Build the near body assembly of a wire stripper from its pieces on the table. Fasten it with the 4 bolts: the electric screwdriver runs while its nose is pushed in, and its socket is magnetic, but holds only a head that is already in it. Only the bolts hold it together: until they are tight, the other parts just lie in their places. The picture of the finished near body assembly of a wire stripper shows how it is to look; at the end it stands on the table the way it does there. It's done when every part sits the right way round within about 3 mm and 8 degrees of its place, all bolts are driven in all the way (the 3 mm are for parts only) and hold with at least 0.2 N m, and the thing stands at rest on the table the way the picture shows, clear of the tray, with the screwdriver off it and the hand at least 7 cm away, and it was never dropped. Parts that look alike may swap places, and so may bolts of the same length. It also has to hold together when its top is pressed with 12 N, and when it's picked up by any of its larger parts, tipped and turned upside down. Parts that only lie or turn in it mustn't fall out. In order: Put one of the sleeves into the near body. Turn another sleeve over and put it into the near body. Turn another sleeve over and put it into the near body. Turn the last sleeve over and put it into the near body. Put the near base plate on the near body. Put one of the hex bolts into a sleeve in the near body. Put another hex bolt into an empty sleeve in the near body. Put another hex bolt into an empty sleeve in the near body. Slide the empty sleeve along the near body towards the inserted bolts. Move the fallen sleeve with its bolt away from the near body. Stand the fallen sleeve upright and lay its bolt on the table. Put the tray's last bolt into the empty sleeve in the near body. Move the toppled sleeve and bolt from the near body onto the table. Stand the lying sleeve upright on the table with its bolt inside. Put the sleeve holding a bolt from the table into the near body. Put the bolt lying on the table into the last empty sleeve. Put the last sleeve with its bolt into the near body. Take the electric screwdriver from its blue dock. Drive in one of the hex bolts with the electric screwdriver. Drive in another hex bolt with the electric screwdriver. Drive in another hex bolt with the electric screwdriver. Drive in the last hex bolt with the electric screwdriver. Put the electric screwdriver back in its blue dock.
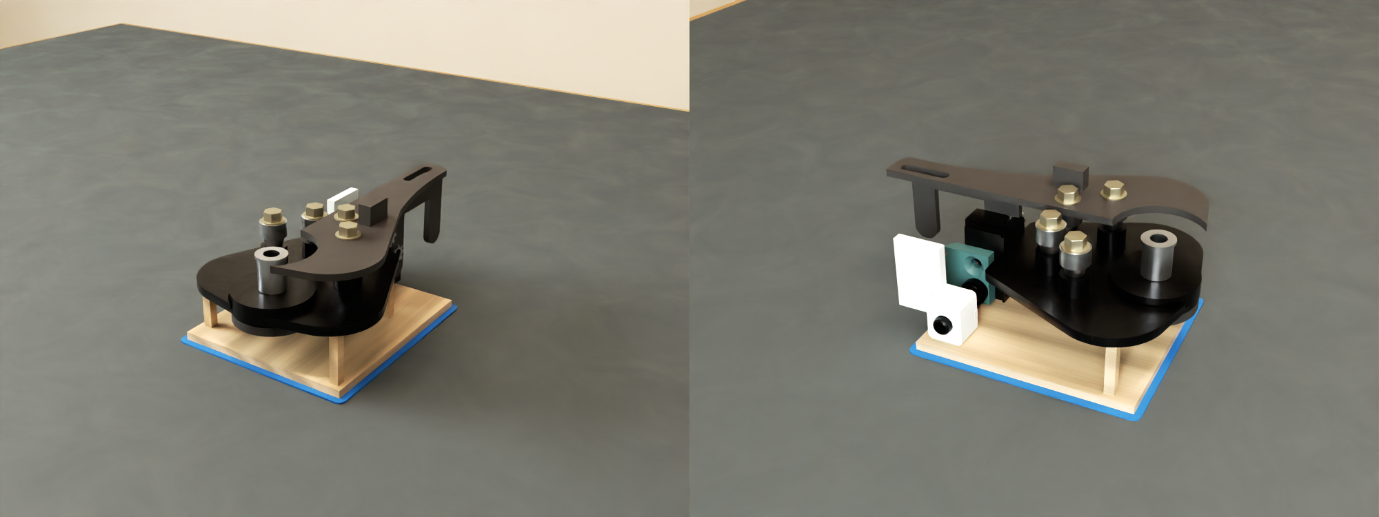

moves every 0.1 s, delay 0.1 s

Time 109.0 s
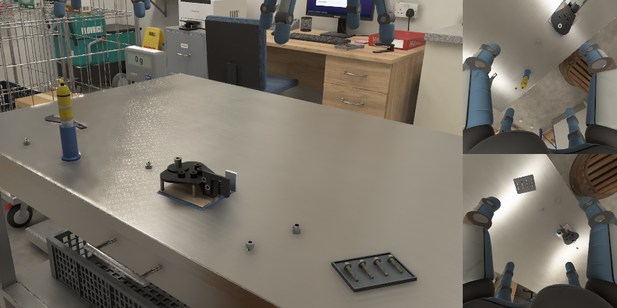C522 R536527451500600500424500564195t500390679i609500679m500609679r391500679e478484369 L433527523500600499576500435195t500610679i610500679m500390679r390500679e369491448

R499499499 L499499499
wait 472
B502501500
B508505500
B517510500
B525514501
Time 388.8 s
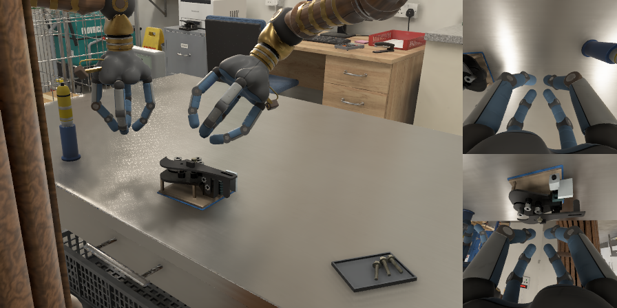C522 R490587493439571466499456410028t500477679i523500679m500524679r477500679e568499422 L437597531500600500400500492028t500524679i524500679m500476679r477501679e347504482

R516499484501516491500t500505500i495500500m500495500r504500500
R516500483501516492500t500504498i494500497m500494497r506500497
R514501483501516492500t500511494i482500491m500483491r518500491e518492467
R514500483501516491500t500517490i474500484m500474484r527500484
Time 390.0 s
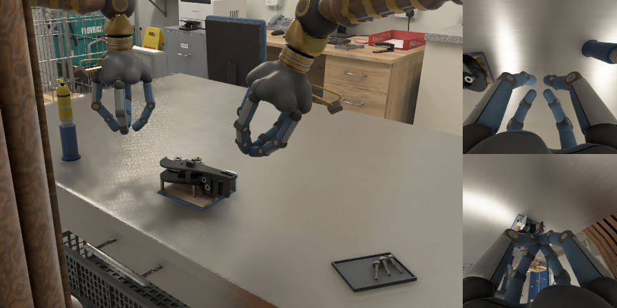C522 R512589474464593510425477438008t500485677i512500676m500513677r488500676e586490379 L437597531500600500400500492028t500524679i524500679m500476679r477501679e347504482

R514502485499516492500m500503501r496500501
R514502486497516493500t500499500
R513502486494516493500
R513502486494516493500
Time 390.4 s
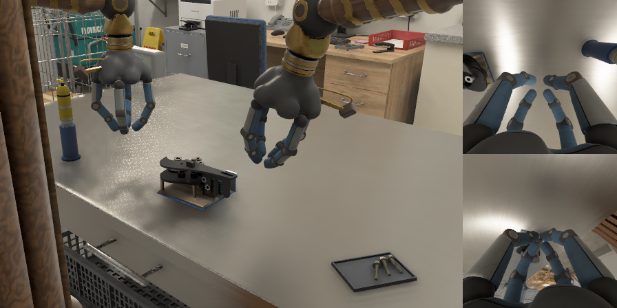C522 R520591468477596515410485459015t500483679i517500679m500517679r483500679e586491372 L437596531500600500400500492028t500524679i524500679m500476679r477501679e347504482

R513503486494516493500
R514503485494515494500
R514503484494515494500
R514503485493516493500
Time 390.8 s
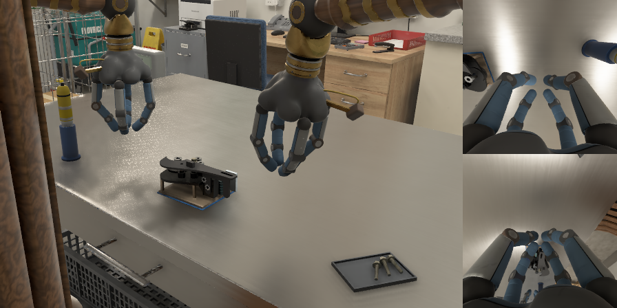C522 R527592462490599510402492483016t500482679i517500679m500518679r482500679e585493368 L437597531500600500400500492028t500524679i524500679m500476679r477501679e348504482

R514504485493516493500
R515504486494516494500
R515504486494516494500
R514504485494516493500
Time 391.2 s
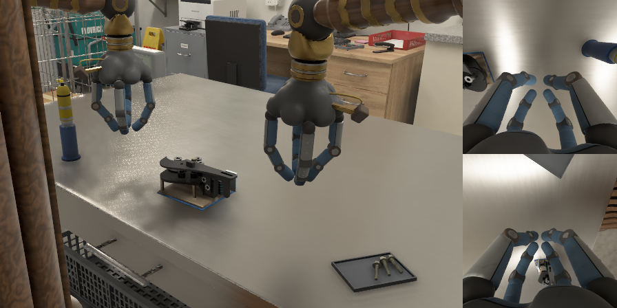C522 R534594455500600502400500508016t500482679i517500679m500518679r482500679e583495366 L437597531500600500400500492028t500524679i524500679m500476679r477501679e348504482

R514503485493516494500
R515503485492515496500
R516503486492515498500
R516503486492516499500
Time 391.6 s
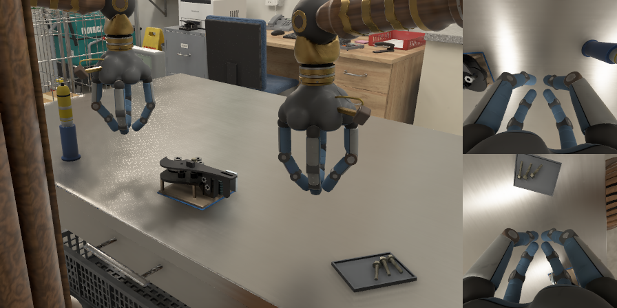C522 R542596449507599491405509531016t500482679i517500679m500518679r482500679e582497365 L437597531500600500400500492028t500524679i524500679m500476679r477501679e348504482

R515503486491516499500
R515504486491516500500
R516504487491516500500
R517503487491516499500
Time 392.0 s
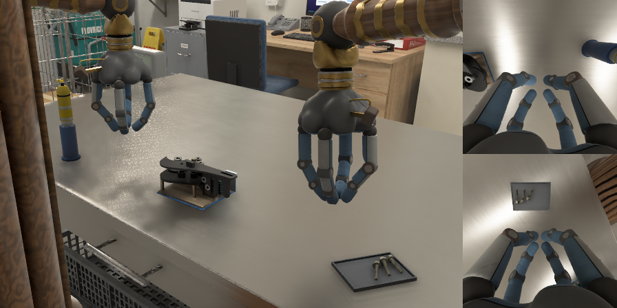C522 R549598443503597477416515552016t500482679i517500679m500518679r482500679e581500365 L437597531500600500400500492028t500524679i524500679m500476679r477501679e348504482

R516502487491516499500
R516502487492516500500
R516503486492515500500
R515504485491515500500e503495508
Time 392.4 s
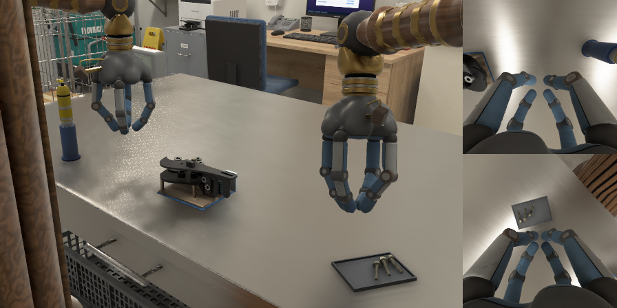C522 R556599437496593465431523569016t500482679i517500679m500518679r482500679e580501364 L437597531500600500400500492028t500524679i524500679m500476679r477501679e347504482

R514507486491515500500e506491511
R513510489493513499500
R509514492495509499500
R504517494498505500500
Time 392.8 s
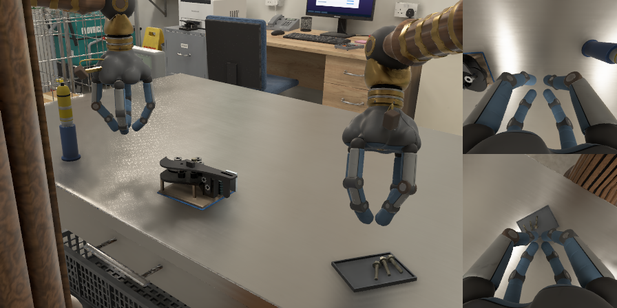C522 R562603431488589455447532578016t500482679i517500679m500518679r482500679e580501367 L437597531500600500400500492028t500524679i524500679m500476679r477501679e348504482

R502515496
R500508498
hold
hold
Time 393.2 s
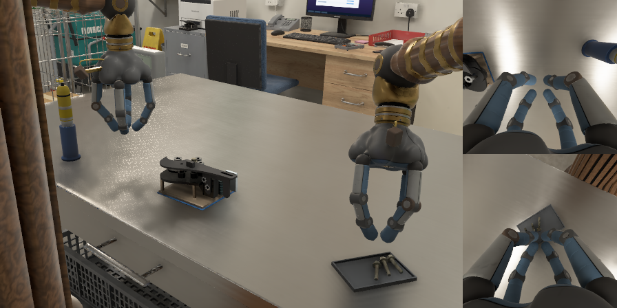C522 R564609430487588455449533579016t500482679i517500679m500518679r482500679e579503367 L437596531500600500400500492028t500524679i524500679m500476679r477501679e347504482

hold
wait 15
R499499499500500499500
R496501494499500496500
R494504488498501492500
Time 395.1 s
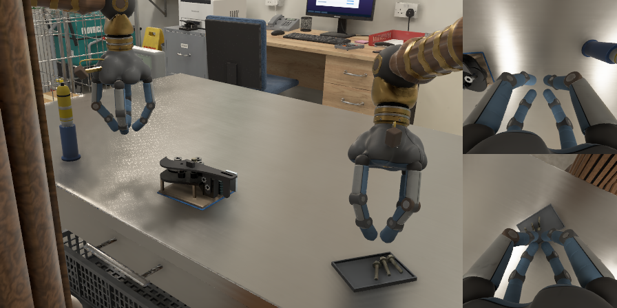C522 R563609430488588455449534579016t500482679i517500679m500518679r482500679e579503367 L437597531500600500400500492028t500524679i524500679m500476679r477501679e348504482

R492505486497502490500
R492505485497502489500
R491506485496502489500
R491506486497502490500
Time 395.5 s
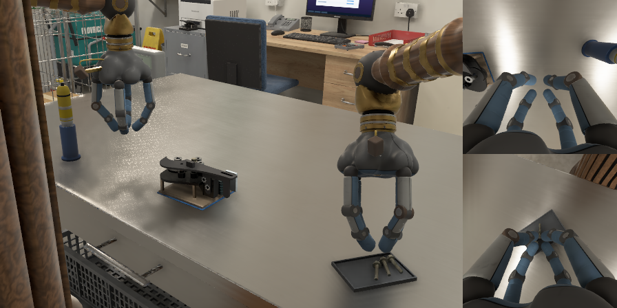C522 R561611424500587451457544579016t500482679i517500679m500518679r482500679e578504366 L437596531500600500400500492028t500524679i524500679m500476679r477501679e348504482

R494507491498501494500
R497507496
R499506499
R499504500
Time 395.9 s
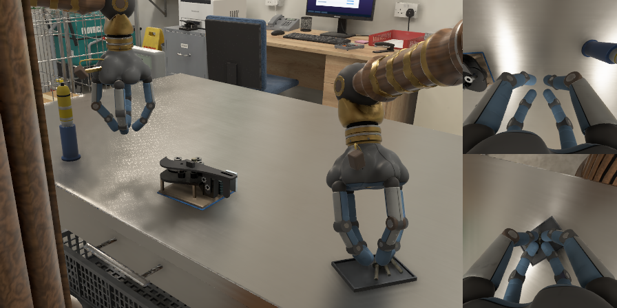C522 R559615421506586449462549578016t500482679i517500679m500518679r482500679e577506366 L437597531500600500400500492028t500524679i524500679m500476679r477501679e348504482

R500502499501501503500
R502500497503503507500
R504498495504503510500
R504498494504503510500r500501501e501496487
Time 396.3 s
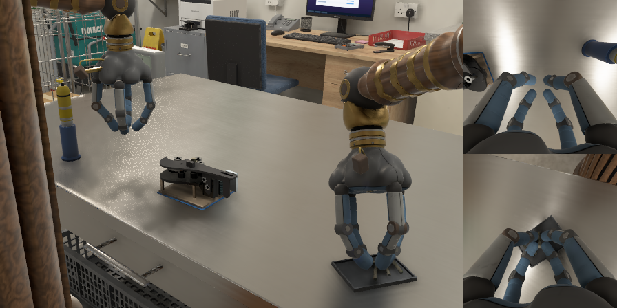C522 R560616420498587451461545580016t500482679i517500679m501518679r482499678e576505362 L437597531500600500400500492028t500524679i524500679m500476679r477501679e348504482

R503500494504503510500m499500500
R504500494504503510500r500501501
R504499494504504510500r500502500
R503499494505504510500m498500500r500502500
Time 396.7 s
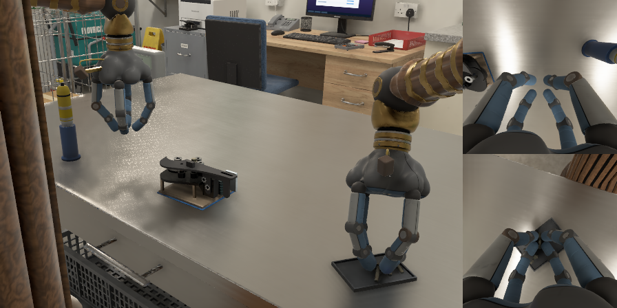C522 R561616418483588456458534584016t500482679i517500679m501518679r482499679e576505356 L437597531500600500400500492028t500524679i524500679m500476679r477501679e348504482

R502499495505503509500
R502499495505503509500
R502500494505503509500
R502500494505503509500
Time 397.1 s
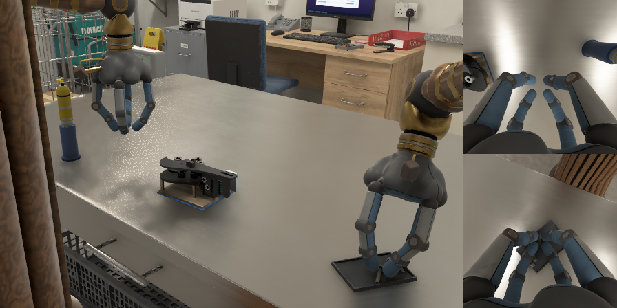C522 R562615416468587464459521588016t500482679i517500679m500518679r483500679e574505349 L437597531500600500400500492028t500524679i524500679m500476679r477501679e348504482

R502500496503502506500
hold
R499498499r498501500e504496503
R498496499e508492504
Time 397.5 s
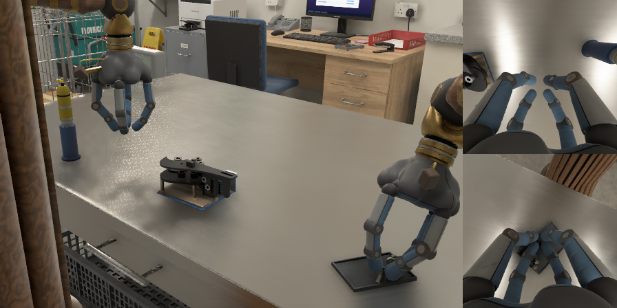C522 R563615416461586468459515590016t500482679i517500679m500518679r484500679e574505348 L437597531500600500400500492028t500524679i524500679m500476679r477501679e348504482

R498494499e509490504
R499493500499500500500t500498500i502500500m500501500r498499500e509490506
R499495501494500499500m501502500
R498497503488500497500i502500500
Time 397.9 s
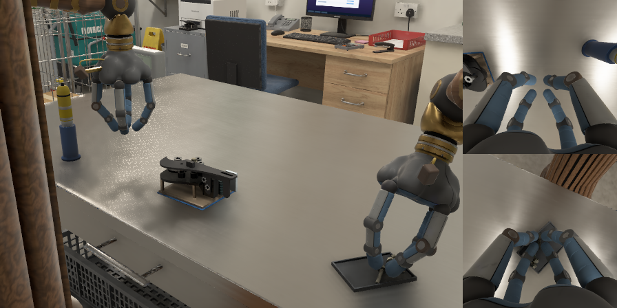C522 R563613415461586466459517590017t500481679i518500679m499518679r481501679e577501351 L437596531500600500400500492028t500524679i524500679m500476679r477501679e347504482

R498498505485500496500t500498500i503500500m501503500r498500500
R498499505484500497500
R498500505484500497500t500497500i504500500m500503500r496500500
R498499504485500497500e501503545
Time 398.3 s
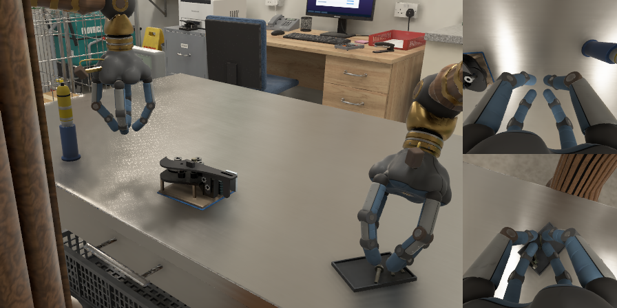C522 R563613417465578448461539584022t500479679i521500679m500521679r479500679e579503367 L437597531500600500400500492028t500524679i524500679m500476679r477501679e348504482

R498499502490500498500m500502500
hold
R499499499500499499500
hold
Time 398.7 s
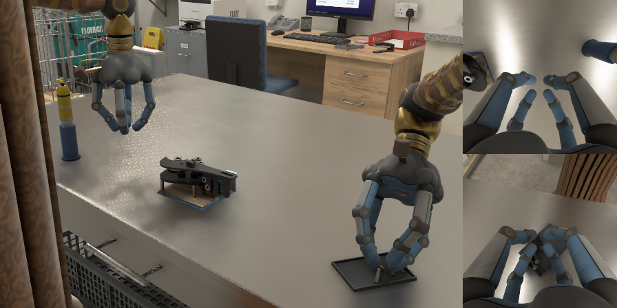C522 R562613418467572439462549578026t500477679i523500679m500523679r476500679e579503374 L437597531500600500400500492028t500524679i524500679m500476679r477501679e347504482

hold
hold
hold
hold
hold
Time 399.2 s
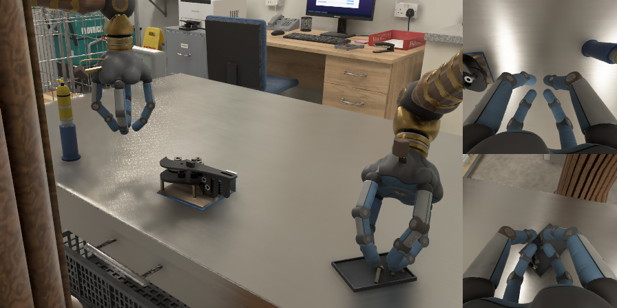C522 R563613418468572439462549578026t500477679i523500679m500523679r476500679e579503375 L437597531500600500400500492028t500524679i524500679m500476679r477501679e347504482

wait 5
Rt500502500i499500500m500499500r501500500
R498498498505499498500t500505500i495500500m500495500r504500500
R496497498512496494500
R495496497515494492500i495500500r505500500
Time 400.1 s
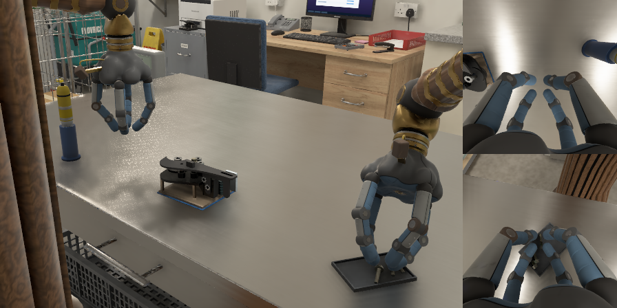C522 R562613418473578444461544581019t500481679i520500679m500520679r479500679e580501368 L437597531500600500400500492028t500524679i524500679m500476679r477501679e347504482

R494495496516494492500t500504498i495500497m500495498r505500498
R496497497512496494500t500501500i499500500m500499500r502500500
R498498499505499498500
hold
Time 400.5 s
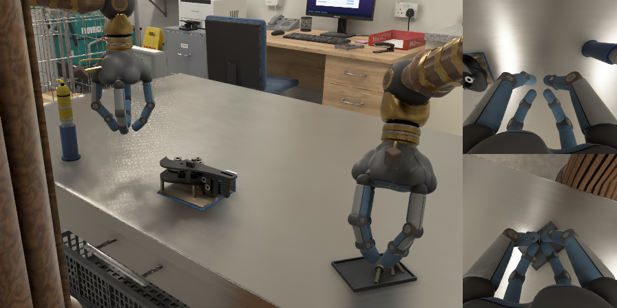C522 R561612417482588457459533585015t500483679i518500679m500518679r482500678e581498357 L437596531500600500400500492028t500524679i524500679m500476679r477501679e348504482

Rt500499500
hold
hold
hold
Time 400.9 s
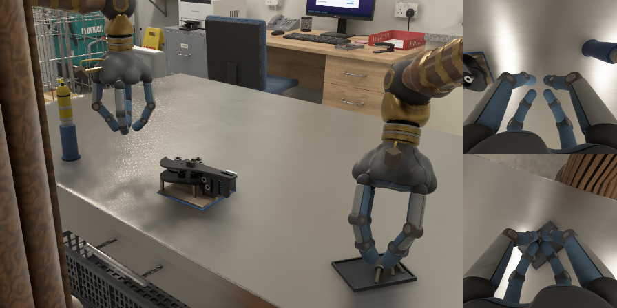C522 R561612418482588457460533585016t500482679i518500679m500518679r482500679e581498357 L437597531500600500400500492028t500524679i524500679m500476679r477501679e348504482

R499499499
R499501501
R499503501
R500504500
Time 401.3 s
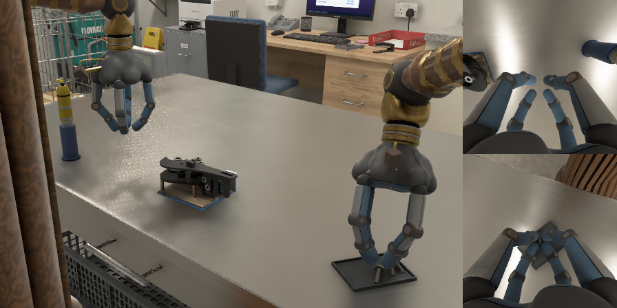C522 R561613418482588457460534585016t500482679i518500679m500518679r482500679e581498358 L437597531500600500400500492028t500524679i524500679m500476679r477501679e348504482

R500505499
R499505499
R499504499
R499502498501503500500
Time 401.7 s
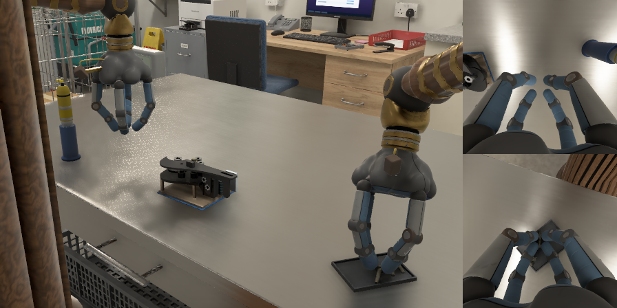C522 R561615418482588456460534585016t500482679i518500679m500518679r482500679e580500358 L437596531500600500400500492028t500524679i524500679m500476679r477501679e348504482

R500500497500505500500
R500499496500506500500
R501500496500506499500m499500500
R501500496500505499500
